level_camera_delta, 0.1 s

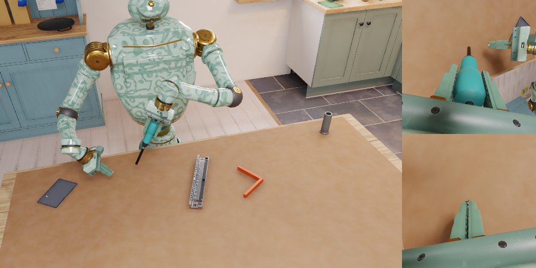R -410 1046 1139, 56 81 15, 15 7 -99, 2. L -216 856 1174, -43 89 -13, -90 -42 12, 37. Base. Camera 1108, -1 60 80, 100 1 0

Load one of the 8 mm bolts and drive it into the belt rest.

R538498516497491486501 L476507513500500506490
